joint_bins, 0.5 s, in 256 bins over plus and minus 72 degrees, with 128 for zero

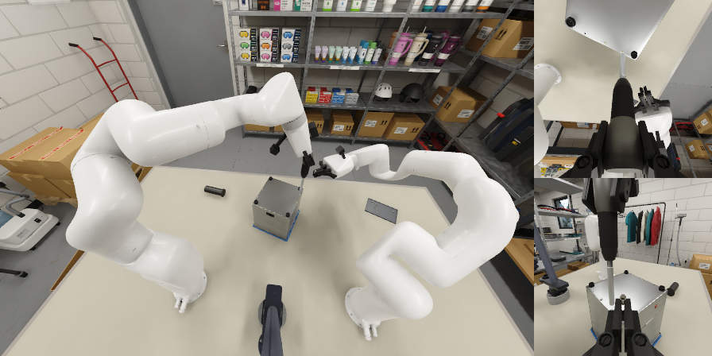R joints -51 45 58 104 40 93 -123, 482 -152 1027, -50 87 -3, 87 50 0, 2. L joints 7 -4 35 99 20 65 135, 415 -80 1162, 6 -42 -91, 99 14 0, 34. Camera -81 9 1568, 68 8 -73, 11 -99 0

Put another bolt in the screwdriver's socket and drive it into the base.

128 128 128 128 128 128 128 5 128 128 128 132 129 124 127 57
